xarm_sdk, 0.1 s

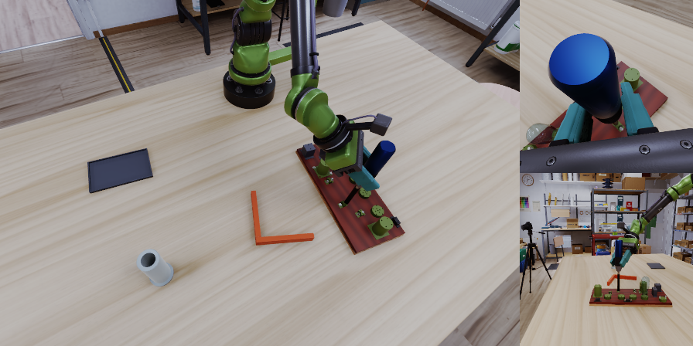R 495 -2 148, 54 53 -65, 70 -72 0, 37. Camera 622 -380 588, -45 34 -83, 52 85 7
arm.set_servo_cartesian([495.2, -2.0, 147.6, -179.6, -49.4, 43.8])
arm.set_gripper_position(331)

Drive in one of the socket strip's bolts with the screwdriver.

arm.set_servo_cartesian([495.3, -1.4, 146.3, -179.6, -49.7, 43.8])
arm.set_gripper_position(6)
